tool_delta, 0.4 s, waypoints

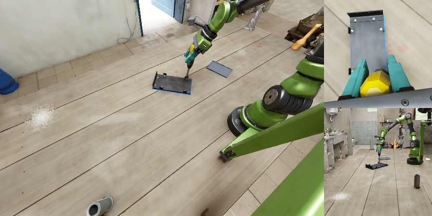R 131 374 526, -48 88 3, 7 0 100, 36. Camera 531, 0 85 52, 100 0 0

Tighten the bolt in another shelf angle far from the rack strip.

R505500492500500500490
